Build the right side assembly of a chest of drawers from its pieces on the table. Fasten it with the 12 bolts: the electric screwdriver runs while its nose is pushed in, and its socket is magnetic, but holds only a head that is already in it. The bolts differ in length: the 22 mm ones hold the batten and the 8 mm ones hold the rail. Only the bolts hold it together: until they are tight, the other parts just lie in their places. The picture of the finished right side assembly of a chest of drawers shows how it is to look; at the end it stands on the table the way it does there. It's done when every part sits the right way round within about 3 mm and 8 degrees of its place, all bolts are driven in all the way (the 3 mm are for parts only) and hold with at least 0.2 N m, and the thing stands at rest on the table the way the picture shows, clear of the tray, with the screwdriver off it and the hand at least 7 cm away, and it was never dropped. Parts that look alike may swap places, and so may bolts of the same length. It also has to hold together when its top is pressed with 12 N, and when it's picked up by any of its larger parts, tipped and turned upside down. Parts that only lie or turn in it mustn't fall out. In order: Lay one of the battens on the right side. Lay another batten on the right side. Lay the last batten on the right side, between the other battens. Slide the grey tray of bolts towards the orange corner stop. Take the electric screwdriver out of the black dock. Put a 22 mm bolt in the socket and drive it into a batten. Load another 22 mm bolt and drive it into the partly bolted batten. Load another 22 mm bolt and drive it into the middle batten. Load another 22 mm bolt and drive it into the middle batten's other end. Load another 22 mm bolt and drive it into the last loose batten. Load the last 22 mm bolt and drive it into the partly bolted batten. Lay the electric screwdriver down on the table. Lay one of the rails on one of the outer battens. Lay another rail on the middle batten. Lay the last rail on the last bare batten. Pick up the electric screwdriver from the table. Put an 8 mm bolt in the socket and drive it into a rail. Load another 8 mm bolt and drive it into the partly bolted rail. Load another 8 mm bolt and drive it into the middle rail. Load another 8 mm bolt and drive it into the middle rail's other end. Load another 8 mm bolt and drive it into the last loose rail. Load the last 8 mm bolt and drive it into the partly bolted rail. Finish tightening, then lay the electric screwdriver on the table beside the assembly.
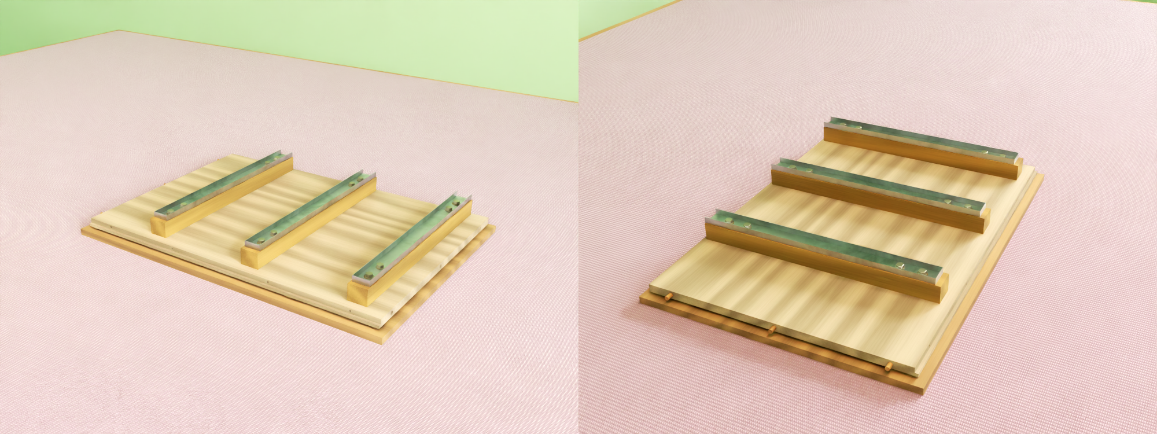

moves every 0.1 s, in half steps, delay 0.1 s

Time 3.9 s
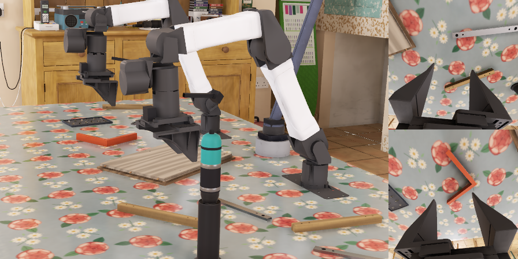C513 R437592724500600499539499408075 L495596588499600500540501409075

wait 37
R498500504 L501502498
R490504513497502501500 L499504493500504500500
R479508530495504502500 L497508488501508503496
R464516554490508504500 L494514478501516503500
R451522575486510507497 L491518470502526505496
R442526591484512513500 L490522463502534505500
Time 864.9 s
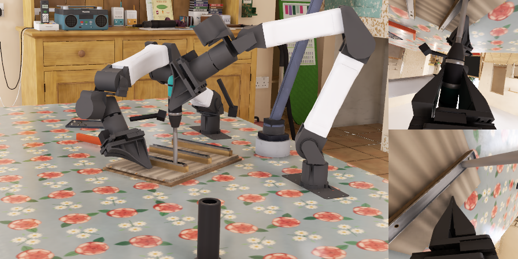C513 R471616635544578455542438434000 L486573638416549524472499404034

hold
hold
L477458503502504520500
L477458503502506520500
L477458503502510520500
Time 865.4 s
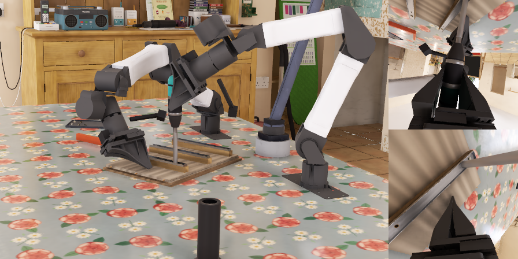C513 R471616635544578455542438434000 L486573638416549524472499404034

L477458503500512520500
hold
L478458506
hold
hold
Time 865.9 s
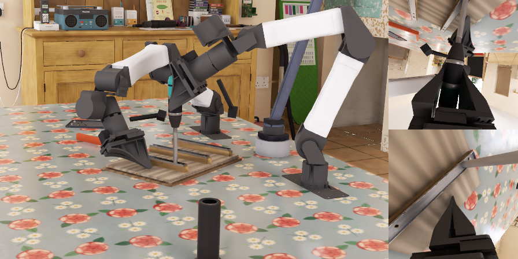C513 R471616635544578455542438434000 L486573638418549528467499405034

hold
hold
hold
L477458503
hold
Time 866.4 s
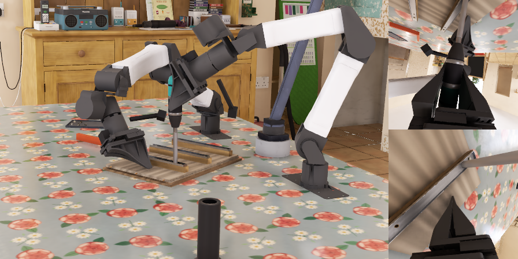C513 R471616635544578455542438434000 L486573638418549528467498406034

L477458503502504520500
L477458503500508520500
L477458503500510520500
L479460504500512520500
hold
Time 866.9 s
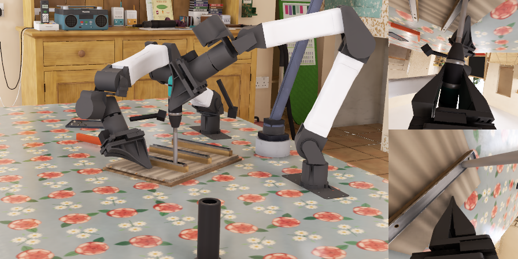C513 R471616635544578455542438434000 L486573638418549529465498406034

L478460506500508520500
hold
hold
hold
hold
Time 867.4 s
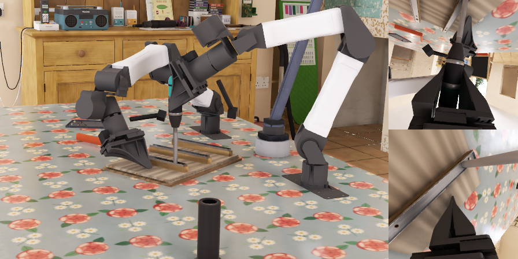C513 R471616635544578455542438434000 L486573638419549532462498407034

hold
hold
hold
hold
hold
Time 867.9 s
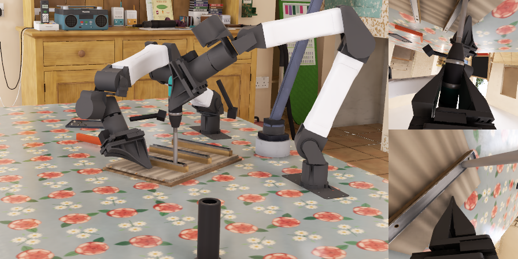C513 R471616635544578455542438434000 L486573638419549532462498408034

hold
hold
hold
hold
hold
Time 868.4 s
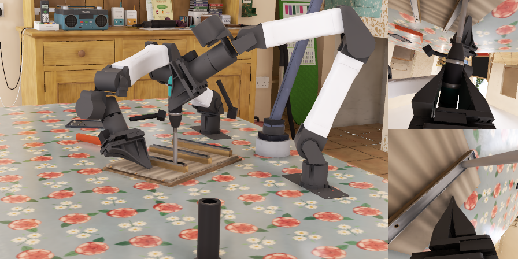C513 R471616635544578455542438434000 L486573638419549532462498408034

hold
hold
hold
hold
hold
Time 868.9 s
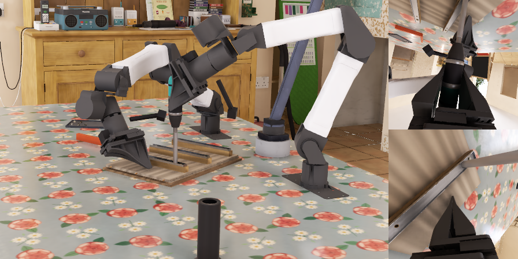C513 R471616635544578455542438434000 L486573638419549532462498408034

hold
hold
hold
hold
hold
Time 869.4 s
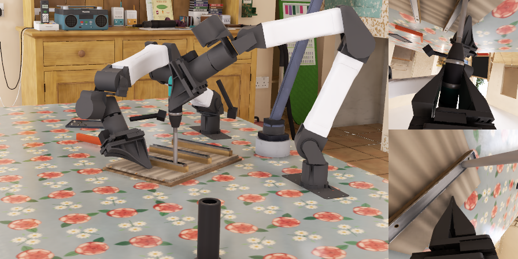C513 R471616635544578455542438434000 L486573638419549532462498408034

hold
hold
hold
hold
hold
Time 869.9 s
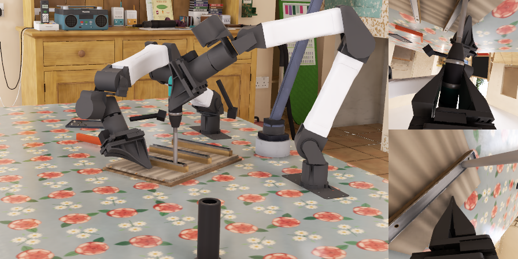C513 R471616635544578455542438434000 L486573638419549532462498408034

hold
hold
hold
hold
hold
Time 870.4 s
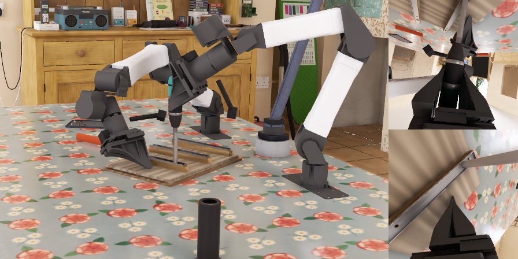C513 R471616635544578455542438434000 L486573638419549532462498408034

hold
hold
hold
hold
hold
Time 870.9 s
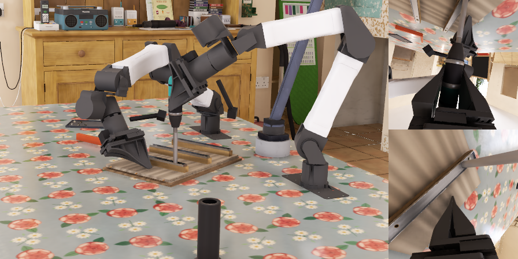C513 R471616635544578455542438434000 L486573638419549532461498408034

hold
hold
hold
hold
hold
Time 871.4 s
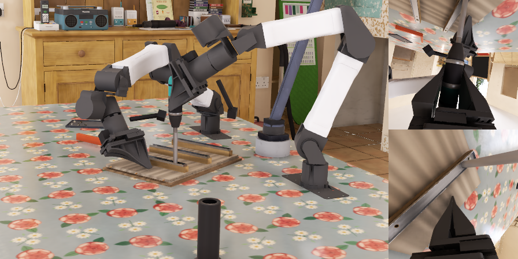C513 R471616635544578455542438434000 L486573638419549532461498408034

hold
hold
hold
hold
hold
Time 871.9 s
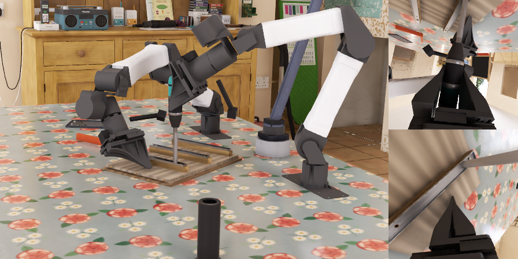C513 R471616635544578455542438434000 L486573638419549532461498408034

hold
L477462503
L482472501501500513500
L487484501501500509500
L489492500500500504500
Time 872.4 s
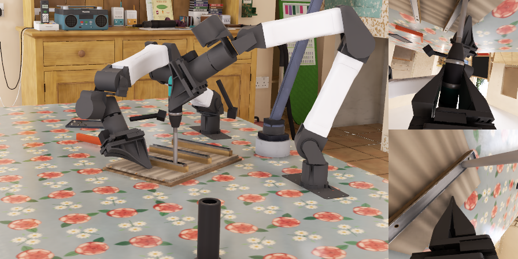C513 R471616635544578455542438434000 L486573638419549533461498408034

L492498499499500502500
L497504497500500500500
L502510496499498497500
L504514495498498495500
L509520495497498492500
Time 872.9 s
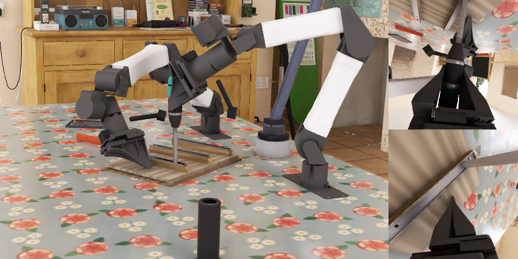C513 R471616635544578455542438434000 L486574638420550533461498408034

L509522495
L511524494498498490500
hold
L511524494
hold
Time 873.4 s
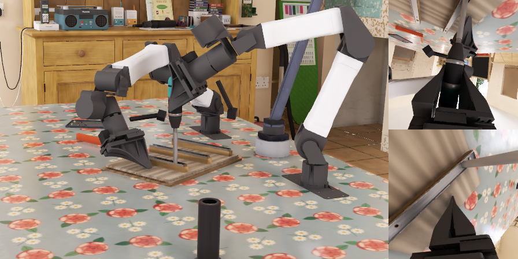C513 R471616635544578455542438434000 L486574638420550532462498408034

L512526497496500490500
L513526495
L513528495
L513528495497498488500
hold
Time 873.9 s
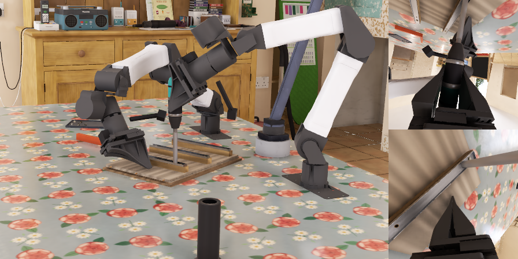C513 R471616635544578455542438434000 L486575638420550532462498408034

hold
L514526493
hold
hold
hold
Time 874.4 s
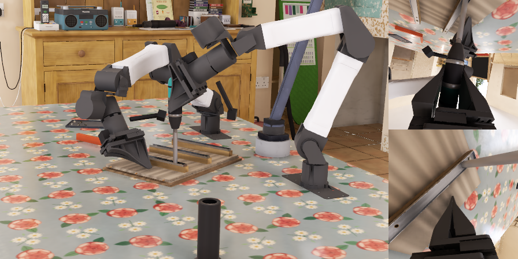C513 R471616635544578455542438434000 L486575638420550532462498408034

hold
hold
hold
hold
hold
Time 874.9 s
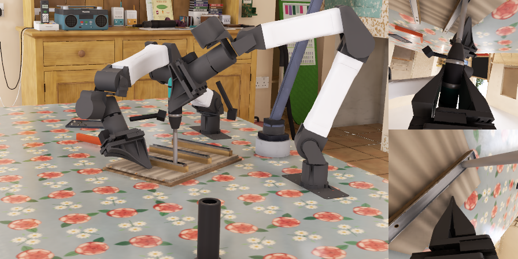C513 R471616635544578455542438434000 L486575638420550532462498408034

hold
hold
hold
hold
hold
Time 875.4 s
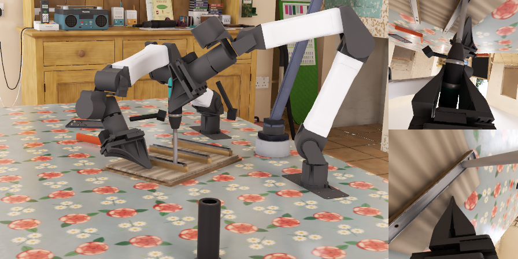C513 R471616635544578455542438434000 L486575638420550532462498408034

hold
hold
hold
hold
hold
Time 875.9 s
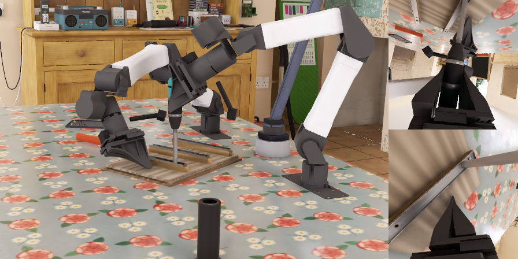C513 R471616635544578455542438434000 L486575638420550532462498408034

hold
hold
hold
L514524493
L509518493497498492500
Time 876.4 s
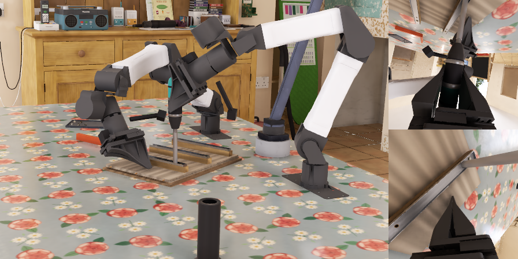C513 R471616635544578455542438434000 L486575638420550532462498408034

L505510493498498495500
L500500496498500499500
L497490497499500502500
L492482499499500506500
L489476500501500509500
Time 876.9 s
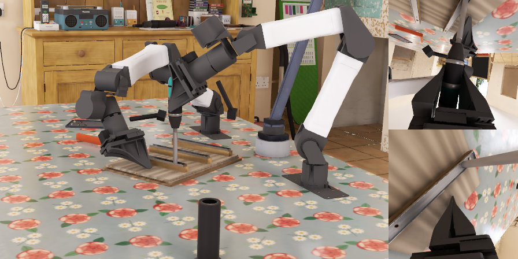C513 R471616635544578455542438434000 L486574638420550532462498408034

L485474500500500511500
L484472502
L482472501499500513500
hold
hold
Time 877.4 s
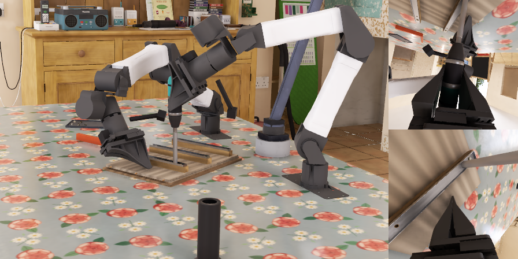C513 R471616635544578455542438434000 L486573638420550533461498408034

hold
hold
hold
hold
hold
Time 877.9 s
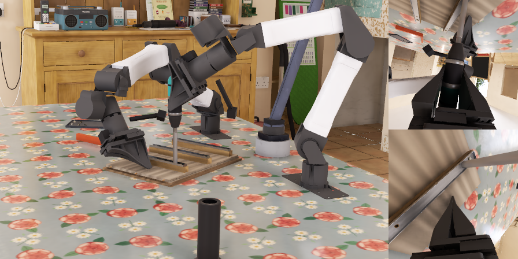C513 R471616635544578455542438434000 L486573638420550533461498408034

L486474498501500513500
L485474500501504513500
L484474502499506513500
L484474502499508513500
hold
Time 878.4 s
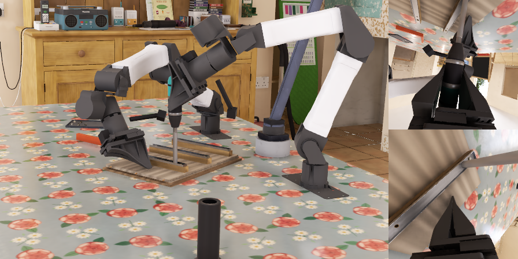C513 R471616635544578455542438434000 L486573638420550533461498408034

hold
hold
hold
hold
hold
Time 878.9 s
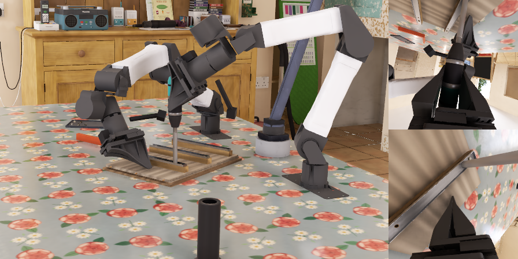C513 R471616635544578455542438434000 L486573638421550535459498409034

hold
hold
L484474502501504513500
L484476502499508513500
hold
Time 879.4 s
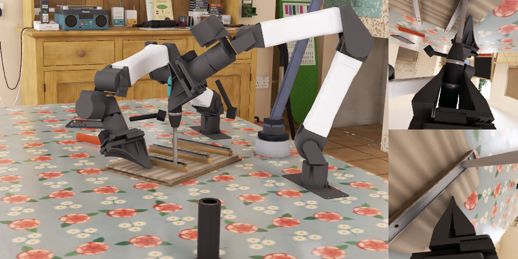C513 R471616635544578455542438434000 L486573638421550535458498409034

L485474505499508513500
hold
hold
L484474502
hold
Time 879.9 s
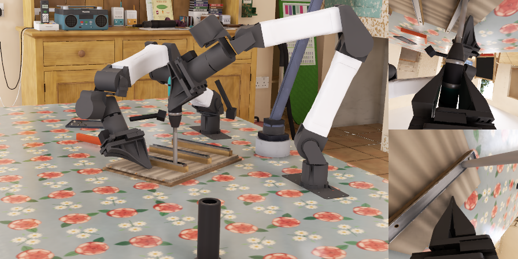C513 R471616635544578455542438434000 L486573638422550537456497410034

hold
hold
hold
L484476502499506513500
L484476502499508513500
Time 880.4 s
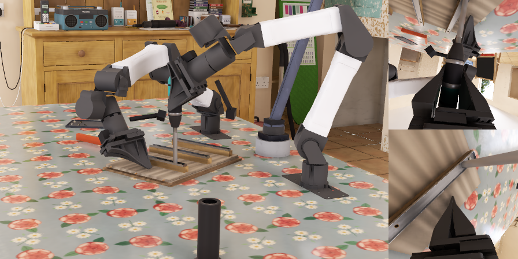C513 R471616635544578455542438434000 L486573638422550537455497411034

hold
L483476504499508513500
hold
hold
hold
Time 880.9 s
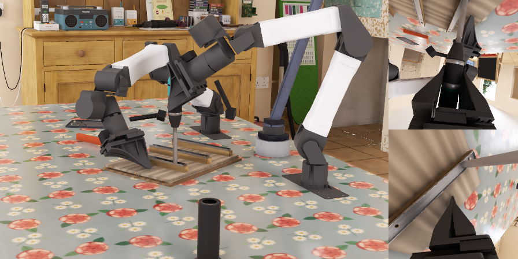C513 R471616635544578455542438434000 L486573638423550539453497412034

hold
hold
hold
hold
L484476502501506513500
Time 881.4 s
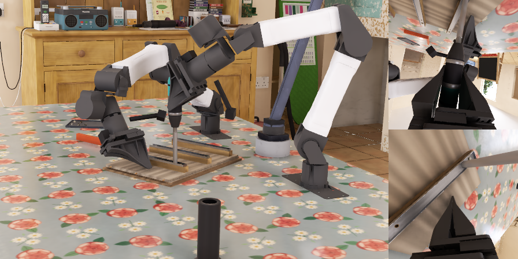C513 R471616635544578455542438434000 L486573638423550540453497412034

L484476502499510513500
hold
L485476505
hold
hold
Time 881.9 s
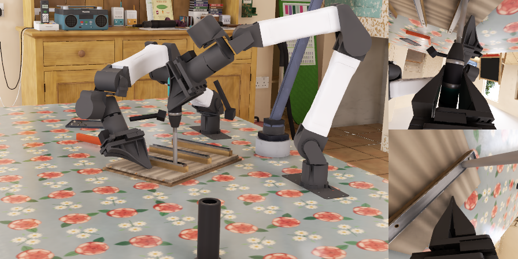C513 R471616635544578455542438434000 L486573638424550542450497413034

hold
hold
hold
hold
hold
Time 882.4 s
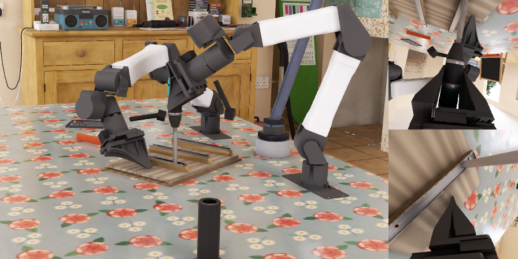C513 R471616635544578455542438434000 L486573638424550542450497414034

hold
hold
hold
hold
hold
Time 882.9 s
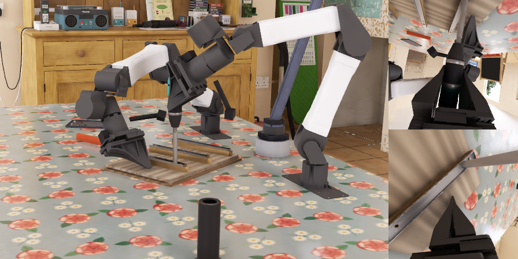C513 R471616635544578455542438434000 L486573638424550542449496414034

hold
hold
hold
L484476502
hold
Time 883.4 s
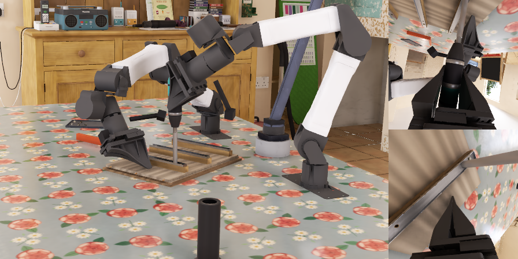C513 R471616635544578455542438434000 L486573638424550542449496414034

hold
hold
hold
hold
hold
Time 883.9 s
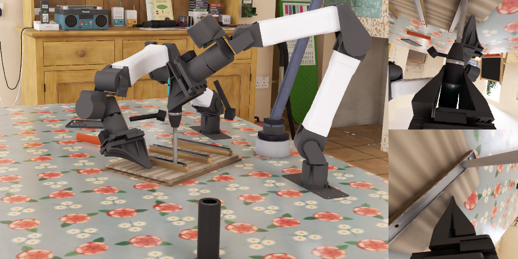C513 R471616635544578455542438434000 L486573638424550542449496414034

hold
hold
hold
hold
hold
